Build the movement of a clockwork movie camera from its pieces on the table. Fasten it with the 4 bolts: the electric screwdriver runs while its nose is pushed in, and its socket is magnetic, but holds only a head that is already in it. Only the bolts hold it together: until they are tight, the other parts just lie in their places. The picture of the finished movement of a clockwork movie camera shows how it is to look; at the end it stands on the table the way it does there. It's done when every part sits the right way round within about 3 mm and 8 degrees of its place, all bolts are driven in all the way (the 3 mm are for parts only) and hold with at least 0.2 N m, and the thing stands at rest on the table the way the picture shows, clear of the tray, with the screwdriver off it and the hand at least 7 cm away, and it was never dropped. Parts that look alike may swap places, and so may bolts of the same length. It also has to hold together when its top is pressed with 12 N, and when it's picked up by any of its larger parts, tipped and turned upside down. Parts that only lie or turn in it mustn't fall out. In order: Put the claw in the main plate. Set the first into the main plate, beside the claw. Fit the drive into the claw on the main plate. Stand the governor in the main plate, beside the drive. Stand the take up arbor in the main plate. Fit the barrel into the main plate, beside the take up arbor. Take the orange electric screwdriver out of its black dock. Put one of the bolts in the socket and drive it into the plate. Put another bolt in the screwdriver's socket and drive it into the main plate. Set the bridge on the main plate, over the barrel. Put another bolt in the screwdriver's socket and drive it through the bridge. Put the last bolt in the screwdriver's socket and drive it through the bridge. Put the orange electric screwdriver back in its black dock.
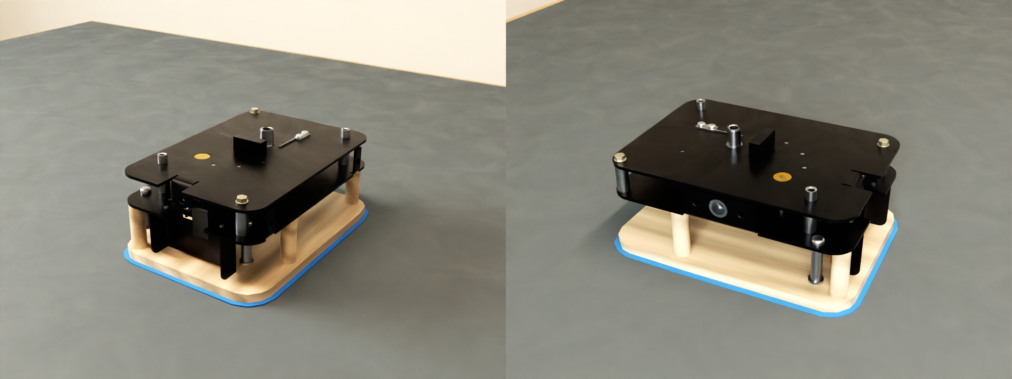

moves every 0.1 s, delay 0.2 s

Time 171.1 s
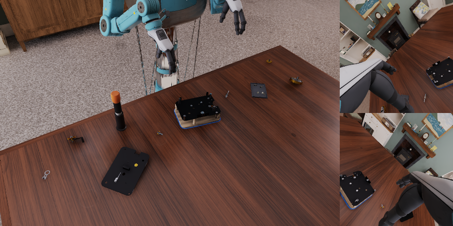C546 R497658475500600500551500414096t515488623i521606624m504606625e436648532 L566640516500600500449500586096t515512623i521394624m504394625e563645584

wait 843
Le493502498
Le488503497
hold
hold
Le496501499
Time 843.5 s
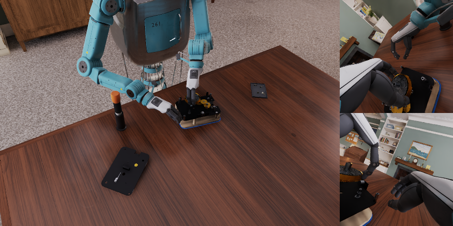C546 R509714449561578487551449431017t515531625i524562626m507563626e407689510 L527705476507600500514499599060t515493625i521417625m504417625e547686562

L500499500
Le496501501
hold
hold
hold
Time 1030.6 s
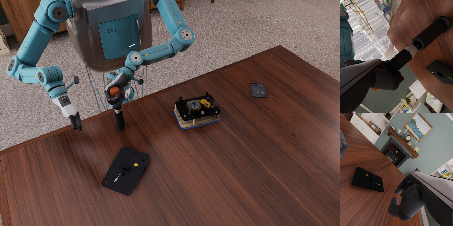C546 R415693417514597479552475419006t518531606i518562608m506543574e340676488 L449683440522521405597482519000t535437603i520464576m505464574e518664533

L500466499t498487490
L501467499
L500474499m500494476
L500482500i501491475
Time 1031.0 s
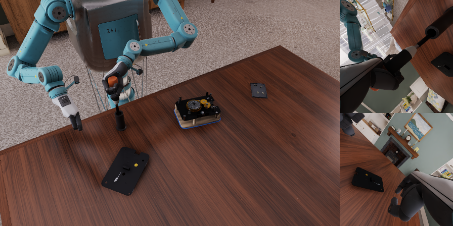C546 R415693417514597479552475419006t518531606i518562608m506543574e340676488 L449669440522521405597482519000t535436603i520464576m506464574e521656529

L500490500
hold
Lt497488492
hold
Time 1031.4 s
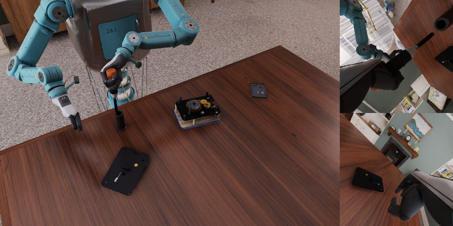C546 R415693417514597479552475419006t518531606i518562608m506543574e340676488 L449663440523520405597482519000t535436602i520464576m505465573e521653528

Le493516505
hold
hold
L500499500501500500500
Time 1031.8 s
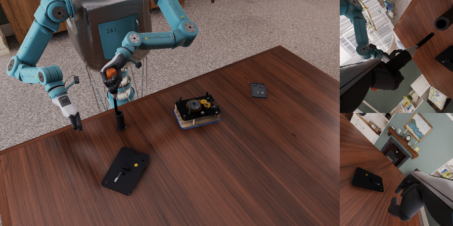C546 R415693417514597479552475419006t518531606i518562608m506543574e340676488 L449663440522521405597482519000t535436602i520464576m505465573e519658530

Li500491475
hold
Lt498488492
Li501491475
hold
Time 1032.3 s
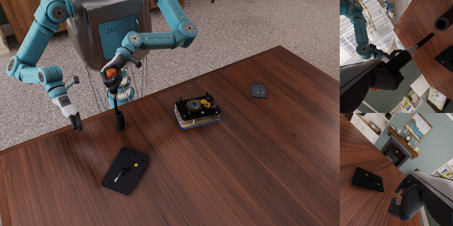C546 R415693417514597479552475419006t518531606i518562608m506543574e340676488 L449663440523521405597482519000t535437604i519465576m505465573e519657529

Lt498488493
hold
Lm501493476
hold
hold
hold
hold
hold
hold
Lt497487491
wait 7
Li502491475
Lm500493476
Lt497487491
hold
hold
Lt497487490i501491475
hold
hold
hold
hold
Lt498488492
hold
Lm501493476
Lt497488492
R502500501t500501500i500499500 L502498501501499501500
R507501504501501500500t500503499i500497499m500500499 L506494504502499501500
R515501507502502501500t501505498i501495498m500500497 L512488506503498501500
R524502511503503502500t500501500i500499500m500500499 L520481509505496501500
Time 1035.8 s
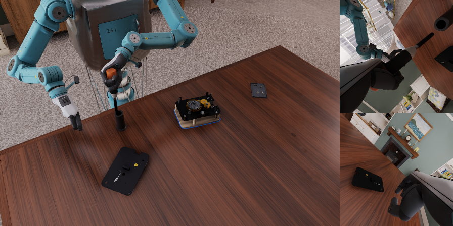C546 R416693417514597479552475419006t518532606i518562608m506543574e341676487 L450662440523522405597483520000t535436603i520465576m506465573e520657530

R531504515504505502500m500500501 L526475512506495501500
R537506518504506502500 L531472515508495502500
R542506521505506502500 L535471517508495502500t497488493
R544505522505506502500 L539473518509495502500
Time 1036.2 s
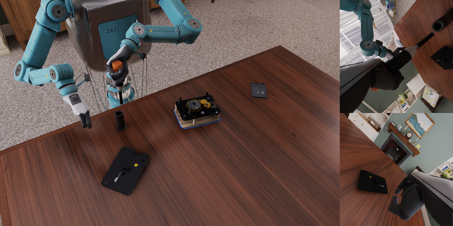C546 R427695423511598483548480414003t518534606i518560608m506543573e354682484 L459654445528528408596482524000t535436603i520465576m506465573e528649531

R544505522505506502500 L541476518509496502500
R543505521505506502500 L541481518508497502500t497488492
R543504521505506503500 L541487518507498502500
R543504522505506503500 L541492518507500503500
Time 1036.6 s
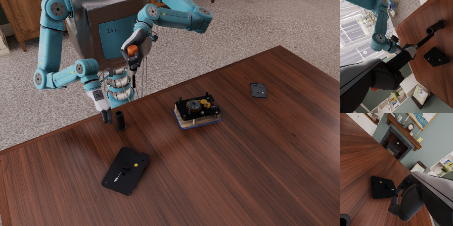C546 R446697432507599490540488409004t518533606i518560608m506543574e375687482 L476644453532539414594482527000t535436604i520465576m506466573e540639539

R543504523506506502500e545498500 L540495519506501503500
R543506522506506502500e538491492 L539497519505501502500
R541507520505505502500e534487489 L539498519504501502500
R535506517504505502500 L539499520502502502500t498488491
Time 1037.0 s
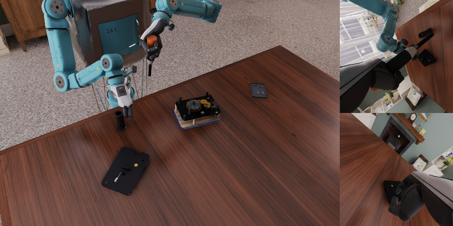C546 R464699442502600497531497405004t518533606i518561608m506543574e395686481 L493641461531547418595483526000t535436603i520465575m506466573e551636554

R529504514503504501500 L540499521501503502500m500492477
R521502511502502500500 L540499519500504501500
R513501506502501500500 L540500518499504501500
R506500502501501500500 L541504519497505500500
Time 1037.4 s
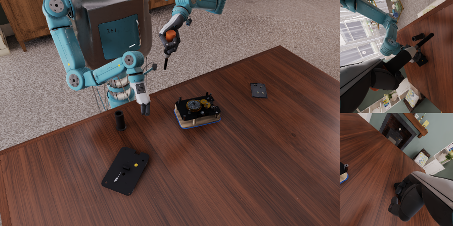C546 R479701449500600503525503403004t518533606i518561608m506543574e408683482 L511641470527550417596485522000t535436603i520465575m505466573e557635572

L543511520496505499500
L542518521495505498500
L540523520493505498500t498489493
L539526520492505497500
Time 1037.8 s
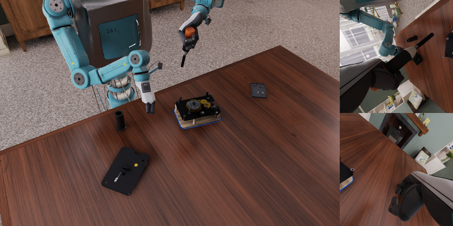C546 R481701450500600504524504403004t518533606i518561608m506543574e409683482 L528644478521545413598485516000t535436602i519465575m505466573e558637590

L537527519492505496500
L532525516493505496500e495505521
L526521512494504496500
L518515508496502497500
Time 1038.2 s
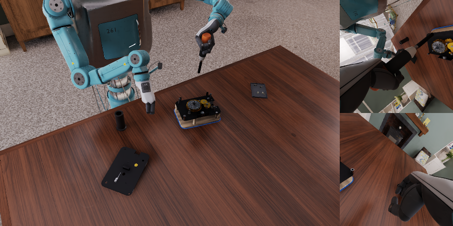C546 R481701450500600504524504403004t518533606i518561608m506543574e409683482 L545655486516533407598483511000t536436603i519466574m505466573e556641603

L510509505498501498500m501492477
L504504503
hold
L500499500
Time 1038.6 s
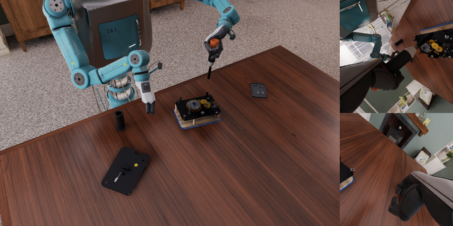C546 R481701450500600504524504403004t518533606i518561608m506543574e409683482 L552660489514526405598480509000t536436603i519466574m505466573e555642605

L500499500
hold
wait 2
B500504500
B501510500
